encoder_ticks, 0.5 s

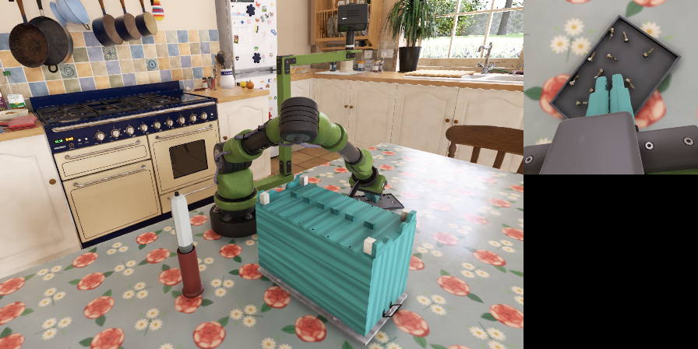R joints 6 61 67 123 -84 19 2, 197 392 28, -15 63 -76, 97 23 0, 6. Camera 718 -415 500, -75 53 -39, 59 80 -5
2122,2737,2816,3450,1088,2270,2072,6

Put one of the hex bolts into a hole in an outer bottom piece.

2188,2664,2975,3381,1256,2559,1827,0
